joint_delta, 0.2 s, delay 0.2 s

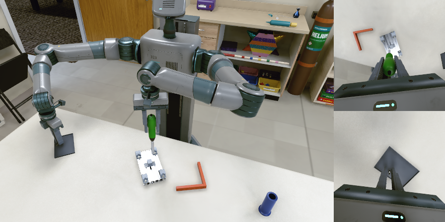R joints 90 65 -103 106 -94 78 -120, 550 -427 21, 0 0 -100, 32 95 0, 15. L joints 101 29 -81 114 -76 98 -67, 505 85 238, 0 0 -100, 43 -90 0, 36. Torso joints 608. Base. Camera 1135 379 889, -73 -27 -63, -35 94 1

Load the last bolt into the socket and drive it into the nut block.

R493498499497496493500500 L501500501500501500500490 B500500500
